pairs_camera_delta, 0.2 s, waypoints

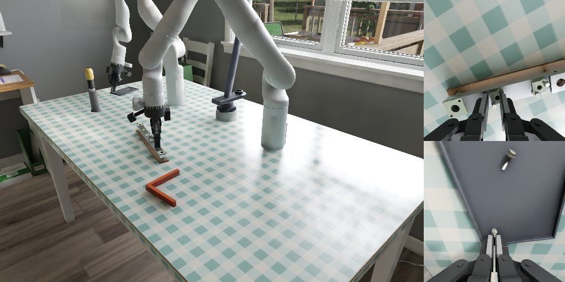R -579 -311 1881, -23 95 22, 69 32 -65, 2. L -203 -3 1187, -1 89 46, -21 -45 87, 16. Camera 1339, -1 -90 -44

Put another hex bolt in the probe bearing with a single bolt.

R: position x=+0 y=-26 z=-16 rotation rx=+0.6 ry=+0.4 rz=-0.7 grip=-2 | L: position x=-5 y=-26 z=-9 rotation rx=-0.3 ry=-0.2 rz=+0.5 grip=-2
